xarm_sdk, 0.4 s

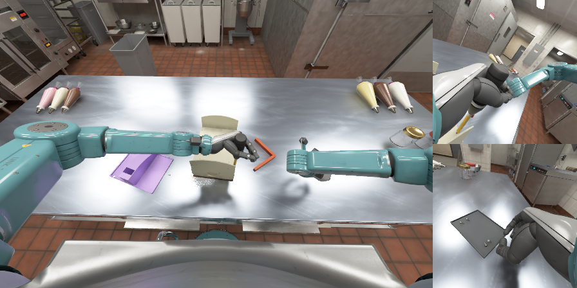R 405 -402 35, 44 -24 -87, -49 -87 0, 2, tips 17 35 106, 18 60 108, 7 43 74. L 361 -110 225, -57 -79 -22, -80 59 -4, 0, tips 15 -43 123, 21 -48 124, 5 -40 122. Base. Head 1 55. Camera 137 1 604, 58 1 -81, 1 -100 0
right.set_servo_cartesian([404.7, -401.7, 34.6, -180.0, -30.0, -29.3])
right.set_gripper_position(17)
right.move_thumb(17.4, 34.6, 106.0)
right.move_index(18.1, 59.8, 108.0)
right.move_middle(6.6, 43.3, 74.1)
left.set_servo_cartesian([361.3, -110.4, 224.7, -168.7, -77.3, -137.4])
left.set_gripper_position(0)
left.move_thumb(15.2, -43.2, 122.7)
left.move_index(21.3, -47.9, 124.5)
left.move_middle(4.8, -40.3, 122.0)
base.move(0.0, 0.0, 0.0)
head.move(0.7, 54.5)

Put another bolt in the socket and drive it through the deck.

right.set_servo_cartesian([404.6, -401.7, 34.7, -180.0, -30.0, -29.3])
right.set_gripper_position(16)
right.move_thumb(17.2, 34.6, 106.9)
right.move_index(18.1, 59.8, 107.9)
right.move_middle(6.6, 43.3, 74.2)
left.set_servo_cartesian([360.3, -109.3, 222.9, -169.0, -77.0, -137.2])
left.move_thumb(27.2, -75.1, 104.7)
left.move_index(17.0, -14.4, 100.7)
left.move_middle(6.0, -33.1, 116.5)
base.move(0.0, 0.2, 0.0)
